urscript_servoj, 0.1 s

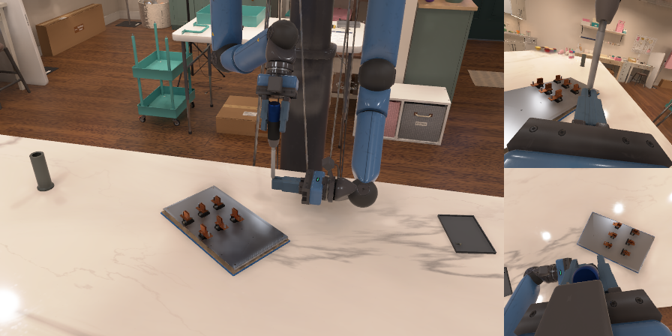R joints -45 -9 129 -21 -96 38, 392 -18 264, 52 2 -85, 0 -100 -2, 35. L joints 0 8 41 90 -89 49, 380 -7 93, 1 -100 -1, -100 -1 0, 3. Torso joints 785. Camera 1369 166 747, -83 -20 -52, -24 97 0
servoj([-0.7817, -0.1510, 2.2556, -0.3659, -1.6735, 0.6689]) # right
rq_move(160) # right
servoj([-0.0032, 0.1347, 0.7131, 1.5657, -1.5602, 0.8474]) # left
rq_move(248) # left
set_torso([0.785])

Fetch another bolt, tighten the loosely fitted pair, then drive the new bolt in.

servoj([-0.7850, -0.1577, 2.2430, -0.3694, -1.6583, 0.6770]) # right
rq_move(254) # right
servoj([-0.0027, 0.1350, 0.7123, 1.5712, -1.5663, 0.8460]) # left
rq_move(240) # left
